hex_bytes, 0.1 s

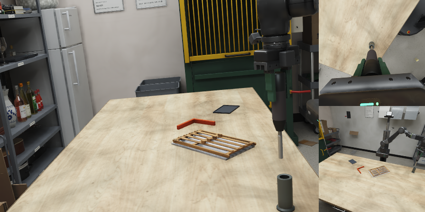R 281 237 963, 1 100 -2, 88 0 47, 36. Base. Camera 1312, -3 24 97, 99 11 0

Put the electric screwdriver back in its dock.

7E780082C800800800C2A800800800
